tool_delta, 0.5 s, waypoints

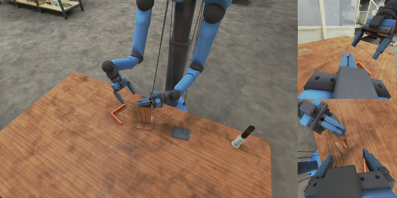R -139 737 650, 47 80 -37, -62 0 -79, 94. L -61 739 600, -97 9 -21, -20 8 98, 6. Base. Camera 1724, -1 76 65, 100 1 0

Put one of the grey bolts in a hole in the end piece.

L495500501500500500494
